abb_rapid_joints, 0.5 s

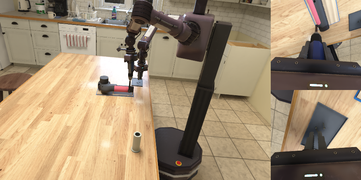R joints 91 13 -131 95 -49 -2 -149, 412 -64 40, 0 0 -100, 64 76 0, 10. L joints 118 40 -130 116 -65 16 -25, 398 194 210, -12 1 -99, -8 -100 0, 32. Torso joints 778. Base. Camera -25 1327 725, 28 -83 -48, -93 -36 9
T_ROB_R: MoveAbsJ [91.4,12.6,-131.5,95.2,-48.7,-2.1,-148.6], vmax, fine, tool0;
T_ROB_R: g_MoveTo 10.0;
T_ROB_L: MoveAbsJ [117.8,40.5,-129.9,116.2,-65.4,16.0,-24.9], vmax, fine, tool0;
T_ROB_L: g_MoveTo 32.2;
Set_torso [778.4];
Set_base [0.0,0.0,0.0];

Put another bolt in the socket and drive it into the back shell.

T_ROB_R: MoveAbsJ [91.5,12.6,-131.4,95.2,-48.8,-2.0,-148.6], vmax, fine, tool0;
T_ROB_L: MoveAbsJ [117.0,40.5,-130.4,116.3,-64.7,14.7,-24.7], vmax, fine, tool0;
T_ROB_L: g_MoveTo 0.0;
Set_base [0.1,0.0,0.0];
